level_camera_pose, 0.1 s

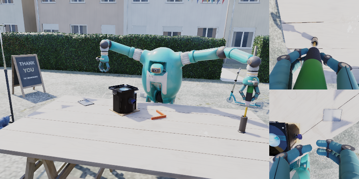R -254 285 1617, 0 100 -1, -73 0 68, 10, tips 0 -14 130, 12 13 131, -12 13 130. L 746 347 1157, 2 100 -1, -97 2 24, 26, tips 0 22 144, 12 -22 146, -12 -20 146. Base. Camera 587, 1 26 97, 100 -3 0
R437571654500600499427500568010t500500500i500500500m500500500 L687587539502600499403502524026t500500500i500500500m500500500 B500500500

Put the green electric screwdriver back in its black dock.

Rt500501500 L686593539502600498403502524011t500480492i500517495m500516494
